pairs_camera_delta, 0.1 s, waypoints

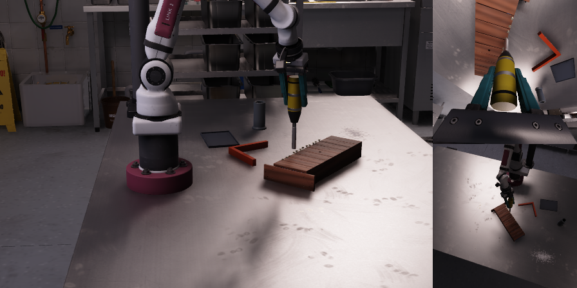R 208 -113 1767, 17 80 57, -89 -13 43, 37. Camera 621, -1 -95 -30

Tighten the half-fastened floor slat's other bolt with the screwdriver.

position x=+1 y=-1 z=+0 rotation rx=-0.8 ry=-0.2 rz=+0.6 grip=-10
